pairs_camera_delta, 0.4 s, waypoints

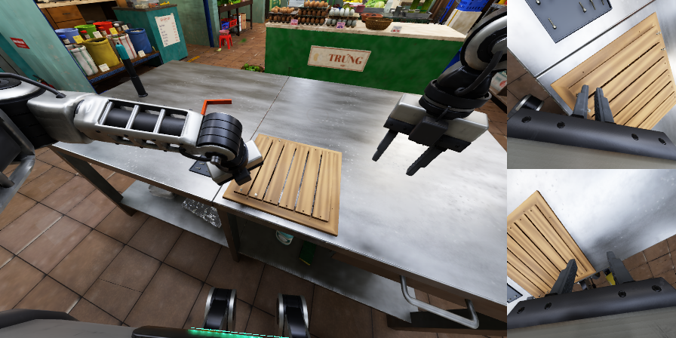R 295 -16 360, 0 66 75, 77 47 -42, 54. L -28 19 465, 11 32 94, 89 -45 5, 12. Base. Head 4 48. Camera 1189, 0 -66 -75

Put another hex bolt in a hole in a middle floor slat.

R: position x=+0 y=+0 z=+0 | L: position x=-42 y=-41 z=+44 rotation rx=-17.2 ry=+5.0 rz=-21.5 | base forward=+0 left=+0 turn_left=+0.0 | head pan=-0.1 tilt=+0.0
